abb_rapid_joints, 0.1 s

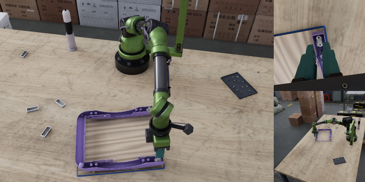R joints -32 57 -27 54 -1 88 57, 538 199 86, 0 2 -100, 96 29 1, 16. Camera 1114 230 961, -69 -13 -71, -18 98 0
MoveAbsJ [-32.2,56.9,-27.4,53.7,-1.0,87.6,56.8], vmax, fine, tool0;
g_MoveTo 16.0;

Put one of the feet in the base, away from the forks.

MoveAbsJ [-32.1,56.5,-27.5,53.4,-1.4,88.2,56.6], vmax, fine, tool0;
